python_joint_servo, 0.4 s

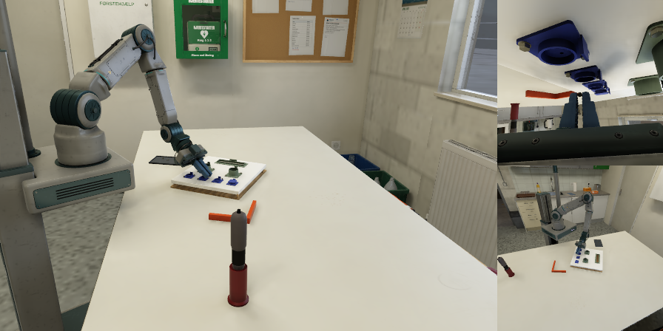R joints -32 55 -22 128 -83 37 -1, 455 -102 63, 19 -80 -57, 97 22 1, 6. Torso joints 546. Base. Camera -253 -1186 569, 60 72 -34, 77 -64 2
arm.servo_j([-0.564, 0.961, -0.379, 2.234, -1.449, 0.654, -0.013])
arm.gripper.move(0.006)
torso.move(0.546)
base.move(0.000, 0.000, 0.000)

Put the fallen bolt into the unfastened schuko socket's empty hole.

arm.servo_j([-0.245, 0.805, -0.194, 2.108, -0.919, 0.670, -0.420])
arm.gripper.move(0.000)
